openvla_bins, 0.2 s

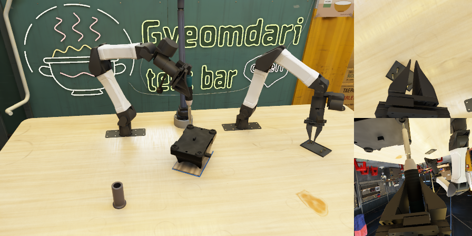R 50 -103 1180, 80 60 0, 34 -45 82, 32. L 583 102 1207, -5 98 20, -87 -15 46, 11. Camera 761, 1 -87 -49

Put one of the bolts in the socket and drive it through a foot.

128 128 129 128 127 128 73 158 133 142 145 122 120 39
